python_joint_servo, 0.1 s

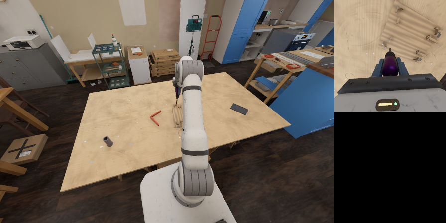R joints 18 51 68 0 61 -122, 706 -208 216, 1 1 -100, -97 -23 -1, 35. Torso joints 554. Base. Head -19 48. Camera -1 124 824, 63 -21 -74, -32 -95 0
arm.servo_j([0.313, 0.894, 1.181, 0.007, 1.068, -2.121])
arm.gripper.move(0.035)
torso.move(0.554)
base.move(0.000, 0.000, 0.000)
head.move(-0.324, 0.836)

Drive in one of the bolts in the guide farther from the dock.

arm.servo_j([0.333, 0.939, 1.139, -0.004, 1.061, -2.099])
arm.gripper.move(0.000)
head.move(-0.321, 0.836)
